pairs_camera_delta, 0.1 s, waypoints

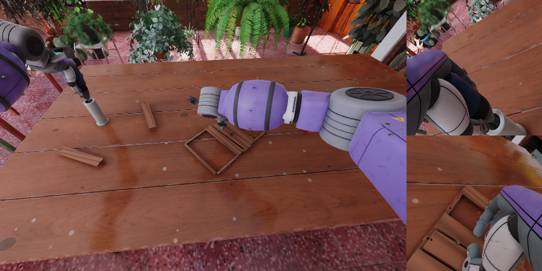R 94 -41 625, 6 59 81, 69 -61 40, 5, tips 17 33 106, 18 61 108, 7 44 74, -10 40 66. L -427 -161 561, -1 63 77, 34 73 -59, 27, tips 15 -23 124, 20 -67 124, 4 -64 123, -12 -66 122. Base. Head -5 50. Camera 481, 0 -64 -77

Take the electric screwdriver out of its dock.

R: position x=-1 y=+0 z=+1 rotation rx=-0.4 ry=+0.4 rz=+0.0 grip=-1 thumb thumb_x=+0 thumb_y=+0 thumb_z=+0 index index_x=+0 index_y=+0 index_z=+0 middle middle_x=+0 middle_y=+0 middle_z=+0 ring ring_x=+0 ring_y=+0 ring_z=-1 | L: position x=+2 y=-31 z=-41 rotation rx=+0.0 ry=+0.0 rz=+0.3 grip=-15 thumb thumb_x=+3 thumb_y=-29 thumb_z=-10 index index_x=-1 index_y=+16 index_z=-5 middle middle_x=+0 middle_y=+2 middle_z=-1 ring ring_x=+0 ring_y=+0 ring_z=+0 | base forward=+0 left=-1 turn_left=+0.0 | head pan=-0.1 tilt=+0.0
